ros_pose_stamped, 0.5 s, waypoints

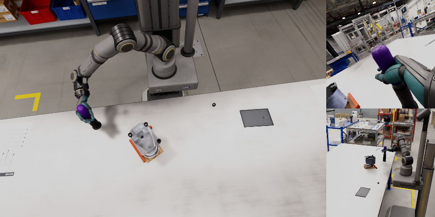R 391 -352 142, 64 70 -32, 74 -67 0, 1, tips 13 40 103, 18 63 105, 4 45 105. Base. Camera 754 -33 870, -46 0 -89, 9 100 -4
pose: {position: {x: 0.3906, y: -0.3519, z: 0.1421}, orientation: {x: -0.742, y: -0.327, z: -0.534, w: 0.238}}
gripper: {position: 0.0012}
thumb: {thumb_x: 0.0134, thumb_y: 0.0404, thumb_z: 0.1028}
index: {index_x: 0.0178, index_y: 0.0635, index_z: 0.1052}
middle: {middle_x: 0.0038, middle_y: 0.0449, middle_z: 0.1046}
base: {forward: 0.0000, left: 0.0000, turn_left: 0.000}

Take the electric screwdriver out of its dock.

pose: {position: {x: 0.3909, y: -0.3513, z: 0.1768}, orientation: {x: -0.743, y: -0.326, z: -0.534, w: 0.238}}
gripper: {position: 0.0000}
thumb: {thumb_x: 0.0132, thumb_y: 0.0455, thumb_z: 0.1013}
index: {index_x: 0.0178, index_y: 0.0625, index_z: 0.1042}
middle: {middle_x: 0.0033, middle_y: 0.0413, middle_z: 0.1032}
base: {forward: 0.0001, left: -0.0002, turn_left: 0.000}
